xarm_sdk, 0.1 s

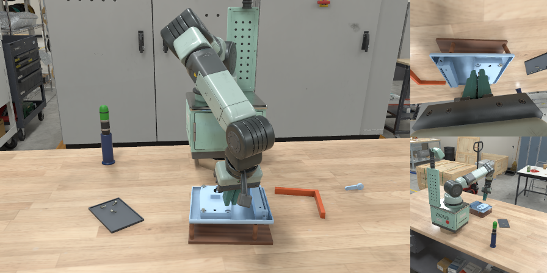R 486 -63 122, -48 -6 -88, 13 -99 0, 7. Camera 1257 -218 573, -93 11 -35, 11 99 1
arm.set_servo_cartesian([485.5, -63.4, 122.2, -179.9, 28.7, 7.4])
arm.set_gripper_position(63)

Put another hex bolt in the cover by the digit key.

arm.set_servo_cartesian([486.1, -61.7, 121.7, -179.7, 28.9, 8.2])
arm.set_gripper_position(43)
